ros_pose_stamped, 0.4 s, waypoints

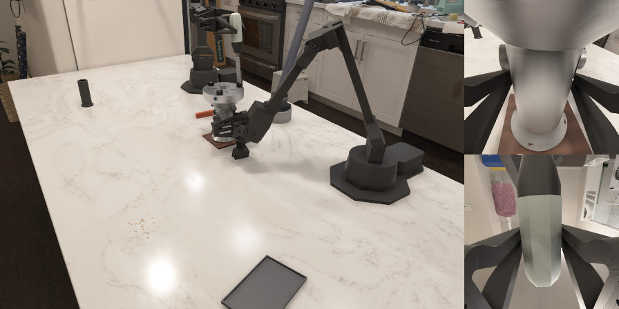R 209 39 356, -19 98 -10, -98 -19 -2, 34. L 263 38 82, -15 -98 -14, -99 15 -1, 60. Camera 831 974 565, -47 -73 -49, -84 54 0
right_pose: {position: {x: 0.2093, y: 0.0394, z: 0.3558}, orientation: {x: -0.577, y: 0.467, z: 0.513, w: 0.431}}
right_gripper: {position: 0.0342}
left_pose: {position: {x: 0.2627, y: 0.0376, z: 0.0815}, orientation: {x: 0.490, y: -0.572, z: 0.431, w: 0.496}}
left_gripper: {position: 0.0604}

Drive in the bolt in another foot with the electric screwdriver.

right_pose: {position: {x: 0.2110, y: 0.0399, z: 0.3559}, orientation: {x: -0.576, y: 0.473, z: 0.510, w: 0.430}}
right_gripper: {position: 0.0300}
left_pose: {position: {x: 0.2627, y: 0.0378, z: 0.0816}, orientation: {x: 0.490, y: -0.572, z: 0.431, w: 0.496}}
left_gripper: {position: 0.0563}
